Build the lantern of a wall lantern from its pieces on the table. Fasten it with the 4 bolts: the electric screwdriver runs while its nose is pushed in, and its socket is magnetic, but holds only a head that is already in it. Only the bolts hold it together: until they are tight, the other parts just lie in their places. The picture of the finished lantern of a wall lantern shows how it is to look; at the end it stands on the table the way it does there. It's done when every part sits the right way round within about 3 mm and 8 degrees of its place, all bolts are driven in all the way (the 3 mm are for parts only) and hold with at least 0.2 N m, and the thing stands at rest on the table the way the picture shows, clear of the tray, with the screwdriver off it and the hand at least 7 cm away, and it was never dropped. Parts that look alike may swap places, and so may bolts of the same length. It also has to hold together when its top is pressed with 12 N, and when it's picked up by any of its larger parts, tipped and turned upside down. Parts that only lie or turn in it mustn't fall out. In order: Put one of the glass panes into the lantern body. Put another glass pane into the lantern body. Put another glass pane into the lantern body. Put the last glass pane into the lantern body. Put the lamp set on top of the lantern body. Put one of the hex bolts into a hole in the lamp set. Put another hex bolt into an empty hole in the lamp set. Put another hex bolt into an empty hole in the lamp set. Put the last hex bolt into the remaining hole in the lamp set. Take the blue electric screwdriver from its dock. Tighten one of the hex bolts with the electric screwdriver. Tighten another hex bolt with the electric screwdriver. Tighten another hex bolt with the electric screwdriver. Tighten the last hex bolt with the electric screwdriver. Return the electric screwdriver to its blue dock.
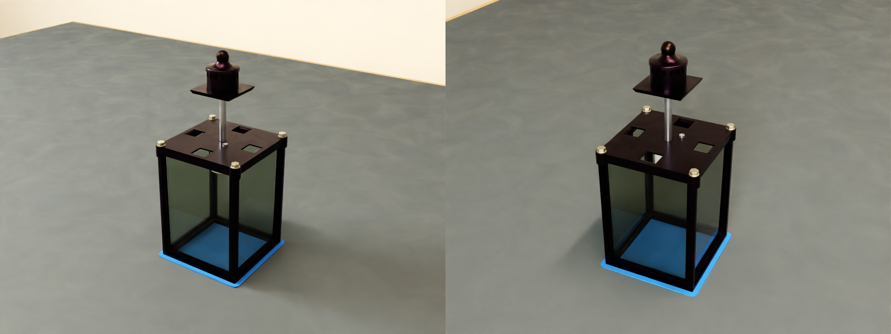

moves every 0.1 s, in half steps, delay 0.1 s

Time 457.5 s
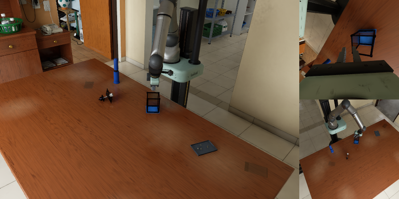C532 R516676568500590543503543410020e533556604

B500519500
B500534500
B499541500
B499539500
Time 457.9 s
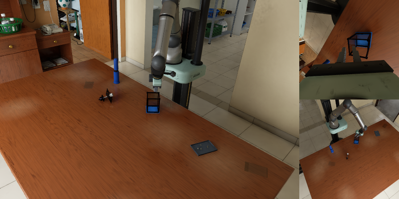C532 R523676561500590543503543410020e541556595

B500526500
B500510500
hold
hold
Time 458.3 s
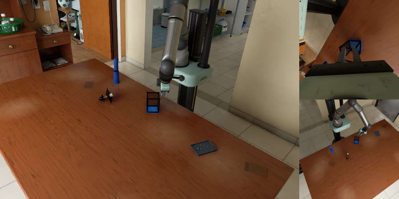C532 R530676554500590543503543410020e546556589

hold
hold
hold
hold
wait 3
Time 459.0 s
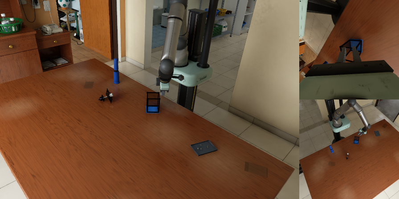C532 R529676554500590543503543410020e546556590

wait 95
R500500500500500500540
R491494506498500500540
R474486515496500499540
R453478527494500501540
R435470537492498500540
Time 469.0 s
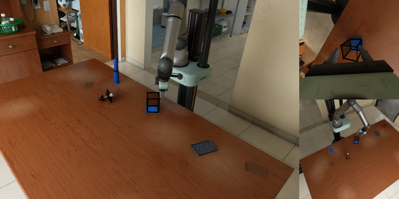C532 R525674556500591541503541409081e544553594

R425470546490498498515
R420476549490500498500
R420484549492500500500
R422488551494500501500
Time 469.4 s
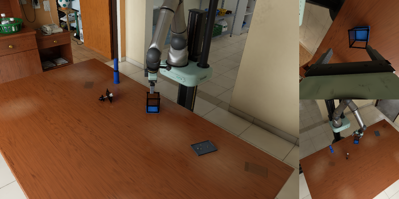C532 R509668566500594534504534406110e539548604

R422490551494498501500
R420492549494498501500
R420492549494500501500
R416494550492500500500
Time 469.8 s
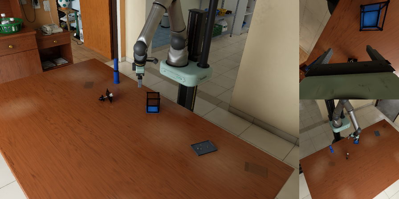C532 R491666577500596529505529404110e533546611

R416498550492500498500
R416502548494500499500
R418504548494498501500
R418506552494498501500
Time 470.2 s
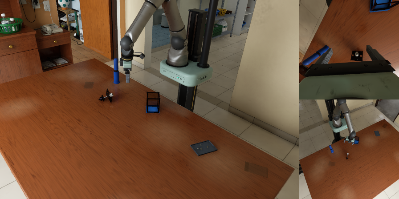C532 R470665590500597523506523403110e525547616

R417512554494500501500
R415516554494500501500
R417518554494500501500
R420520551494500501500
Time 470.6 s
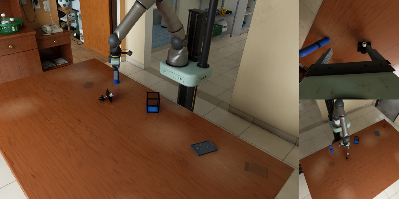C532 R454668601501598519506519402110e514551620

R422524551494498501500
R422526551494498501500
R422528551494500501500
R422532549494500501500
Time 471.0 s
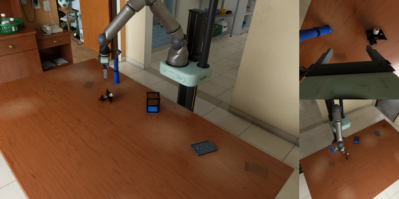C532 R434674613501599514507514401110e502558625

R425538548492500500500
R427544546492498500500
R431548545492498500500
R432554543492500500500
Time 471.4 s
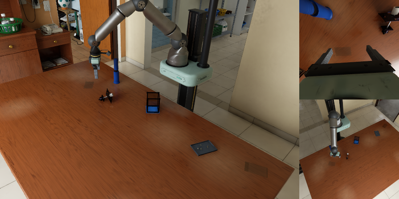C532 R419682622501600508507508401110e488570632

R436560540491500502500
R444564535493500503500
R455554527494500501500
R470540518
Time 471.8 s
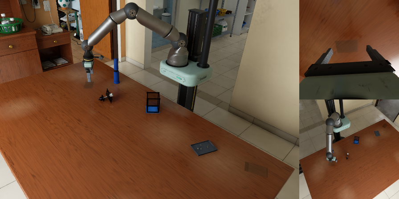C532 R406695631501600503507503400110e478584639

R481522510498498502500
R493508503
hold
R500500498
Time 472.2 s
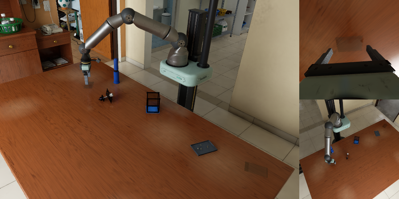C532 R403700633501600501508501400110e476587640

hold
R500500500
hold
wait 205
R500508498
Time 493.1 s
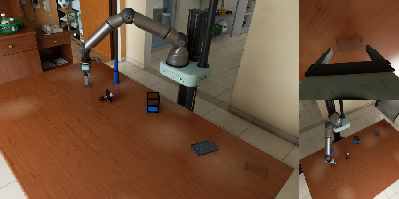C532 R403700633501600501508501400110e476587640

R501522496500502500500
R501530496
R500530500
R500526502
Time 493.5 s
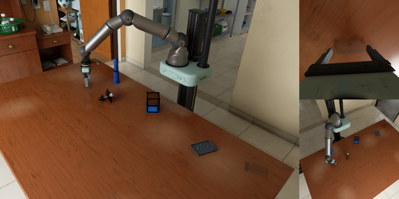C532 R403706632501600501507501400110e474591639

R498520502
R498514500
R500510500
R502506500
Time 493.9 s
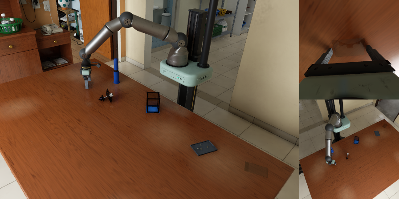C532 R403709633501600501507501400110e473593639

hold
R500500500500494500496
R500500500500480500500
R500500500500468500500
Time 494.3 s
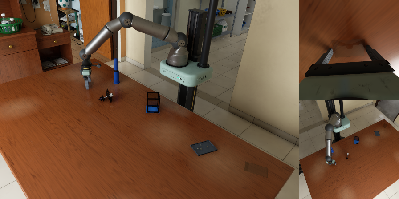C532 R403709632500600501518501402106e473593640

R500500500500464500500
R500500502500464500500
R500500500500464500500
R502500500500464500500
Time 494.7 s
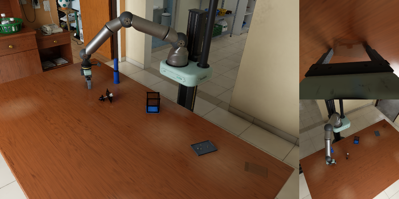C532 R403709632500600501541501409106e473593643

R502500500500464500500
R500500500500464500500
R500500498498462500500
R500500500500462500500
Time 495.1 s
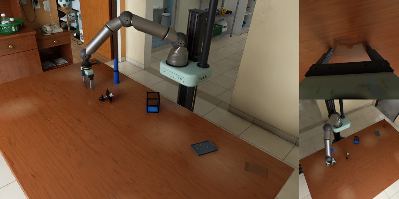C532 R404709632500600501565501424106e473593645

R500500500500464500500
R500500498500464500500
R500500500500464500500
R500500502500464500500
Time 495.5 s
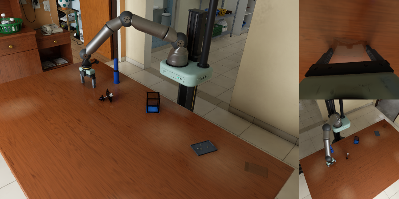C532 R404709632500600501586501449106e472594648

R498500500500464500500
R500500500500464500500
R500502500500464500500
R500502500500464500500
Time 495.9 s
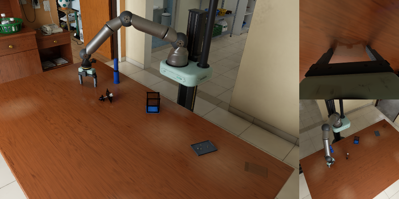C532 R404709633499600501596501472106e472594650

R500500498500464500500e498504520
R502500500500464500500
R502500502500464500500
R500500500500464500500
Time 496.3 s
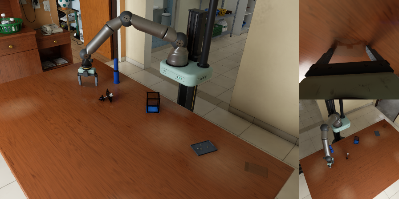C532 R404709632499600501600501499106e472595654

R500500502500464500500
R500500502500462500500
R500500500500462500500
R500500500500464500500
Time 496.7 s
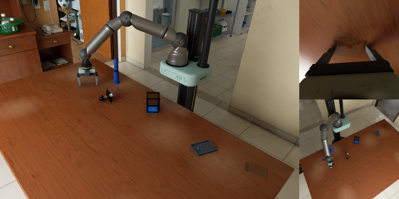C532 R405709633499600501595501531106e472596657

R500500500500464500500
R500500500500464500500
R500502500500464500500
R500502500500464500500
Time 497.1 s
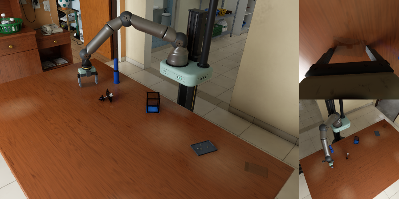C532 R405709633499600501584501554106e472597659

R500502498500464500500
R500502500500464500500
R500502500498464500500
R500502498500462500500
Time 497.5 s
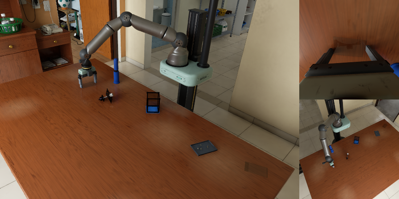C532 R405709633499600500566501575106e471598661

R498500502500462500500
R497500504500464500500
R502500500500464500500
R500500498500462500500
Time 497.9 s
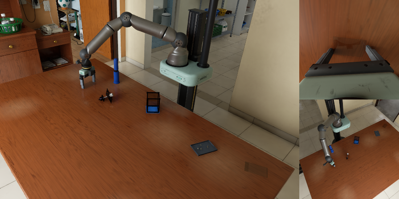C532 R405709634499600500539501592106e471599663

R500500500500464500500
R500500500500466500500
R500500500500468500500
R500500500500478500500
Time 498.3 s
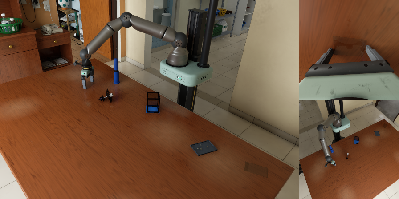C532 R404709634499600500515501599106e471600665

R500500498500490500500
hold
hold
hold
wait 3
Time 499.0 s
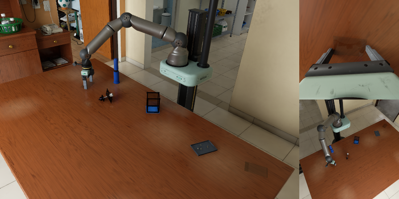C532 R404709634499600499512501599106e471600665

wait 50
R500500502500504500500
R496500501500514500500
R491500502500522500500
R492500500500524500500
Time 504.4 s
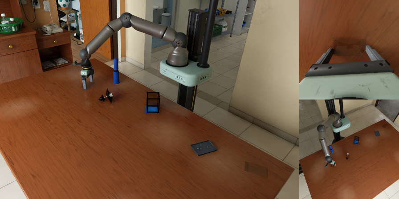C532 R403709634499600500524501597106e471600664

R494500501500522500500
hold
hold
R500500502500500500492
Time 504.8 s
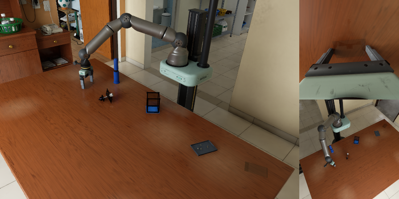C532 R403709634499600500531501595106e471601664

hold
hold
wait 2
R505500507
R508498518
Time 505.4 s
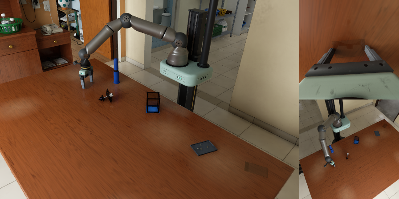C532 R403709635499600499531501595100e471600664

R508498528502502498500
R508500528502506498500
R511502525500506500500
R511500527500506500500
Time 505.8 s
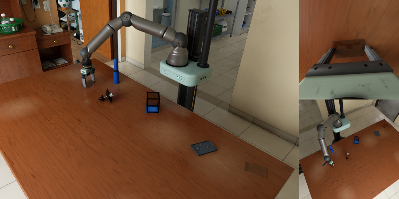C532 R405709641499600500534500594100e472598667

R510500529500506500500
R511500527500506500500
R510500529500506500500
R513500527500506500500
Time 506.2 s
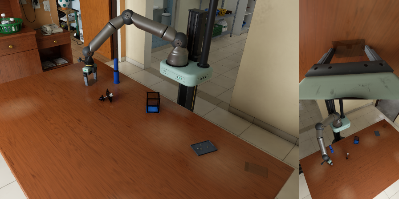C532 R408709647499600500539500592100e474596671

R513500525500506500500
R511498525500506500500
R511498527500506500500
R513500527500506500500
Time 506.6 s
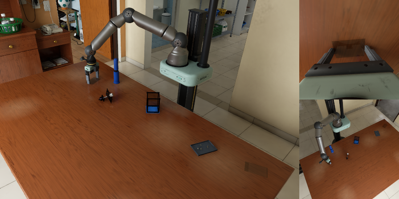C532 R410709653499600500543500590100e476593674

R513502525500508500500
R511502525500508500500
R513500525500506500500
R515500528500506498500
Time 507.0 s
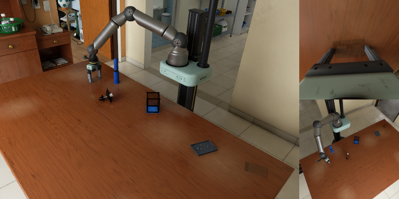C532 R414709659499600500548500588100e477591678

R515500526500506498500
R513500525500506500500
R515500528500506500500
R515500526500506500500
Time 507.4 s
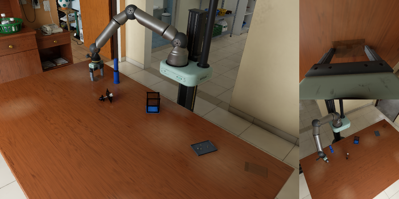C532 R417709665499600500552500585100e479590681

R515500526500506500500
R515500526500506500500
R515500524500506500500
R516500522502504500500
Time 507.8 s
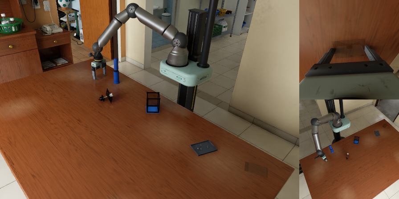C532 R420709669499600500556501583100e482587684

R517500524500504500500
R517500524500506500500
R517500524500506498500
R518502520500506498500e511496517
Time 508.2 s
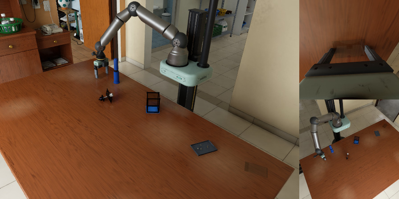C532 R424709674499600500559500581100e484585687

R520502523500506500500
R519502525500506500500
R517502524502506498500
R519502525502508498500
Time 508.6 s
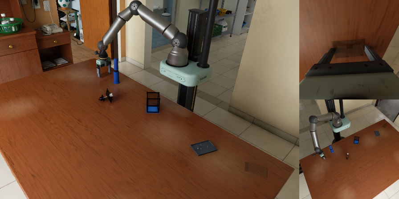C532 R428709679499600500563501578100e486584690

R520502523500508498500
R519502525500506500500
R519500525500506500500
R520500523502506498500
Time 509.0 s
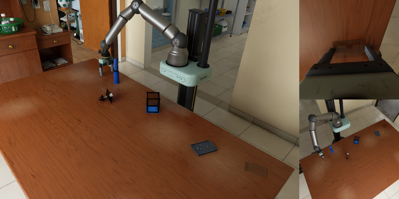C532 R432709684499600500566501575100e489582693

R518500520502506498500
R520500523500508500500
R519500525500508500500
R520500521502506498510
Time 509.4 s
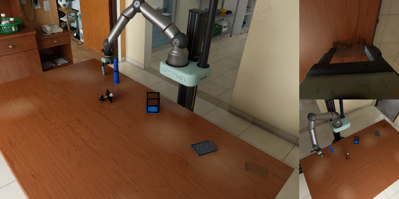C532 R436709689499600500570501571100e492580695

R520500521502506498500
R520500521
R522500523500504500500
R522500523
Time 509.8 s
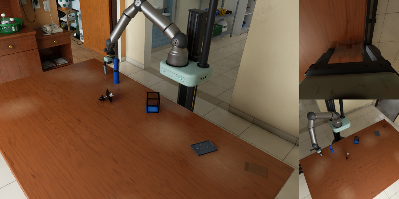C532 R442709695499600501573500568110e494578697

R520500521
R519500516
R514488511
R505474503
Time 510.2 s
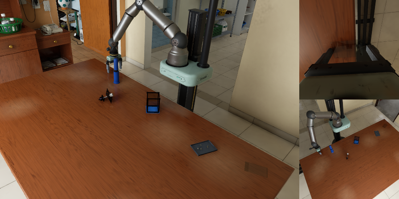C532 R445707698499600501573500568110e497577699

R500462498
R500456498
R500460500
R500470500
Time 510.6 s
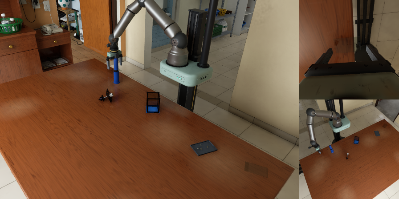C532 R445698698499600501573500568110e501571698

R500482502
hold
hold
hold
hold
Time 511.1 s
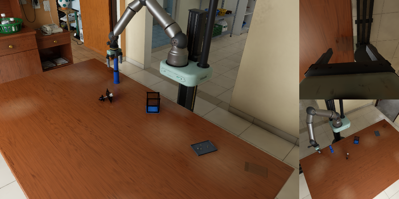C532 R445697698499600501573500568110e502570698

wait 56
R500500500500500500460
R504500503496508501460
R507502506491520504460
R511504508486528507500
R512504509486530509500
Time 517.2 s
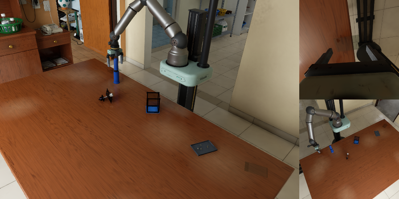C532 R447698699495600494583508555101e505570701

R514504511486532507500
R512504511486532507460
R512506511484532507460
R514504511484532509465
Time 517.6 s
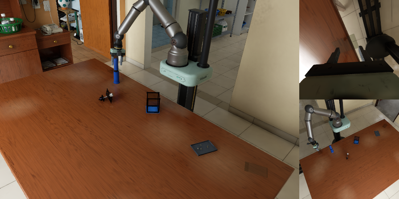C532 R449698701488598486592516535031e511570708

R512502511484532509500
R512502511484530507500
R510502510485530505500
R507502508483530505500
